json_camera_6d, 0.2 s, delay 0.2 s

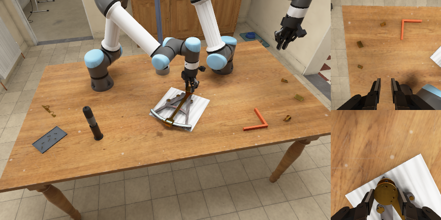R 144 -137 1215, 3 68 73, 51 62 -60, 49. L 593 -330 1038, 2 69 73, -98 14 -11, 22. Camera 1625, -3 -69 -72
{"right": {"position": [0.144, -0.137, 1.215], "rotation": [0.860, -0.388, 0.331, 0.509, 0.621, -0.595], "gripper": 0.049}, "left": {"position": [0.593, -0.330, 1.038], "rotation": [0.179, 0.712, -0.679, -0.984, 0.142, -0.110], "gripper": 0.022}}

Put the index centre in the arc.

{"right": {"position": [0.144, -0.130, 1.223], "rotation": [0.860, -0.388, 0.331, 0.509, 0.621, -0.596], "gripper": 0.039}, "left": {"position": [0.593, -0.330, 1.038], "rotation": [0.179, 0.712, -0.679, -0.984, 0.142, -0.111], "gripper": 0.022}}
